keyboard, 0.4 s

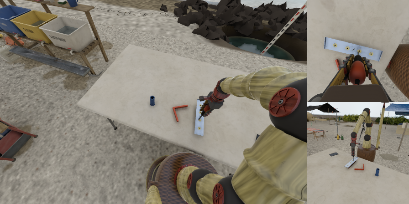R 350 706 362, 0 100 1, 2 1 -100, 31. Base. Camera 874, 0 85 53, 100 0 0

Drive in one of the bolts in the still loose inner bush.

> d3 r9 w12 k5 j1 x16
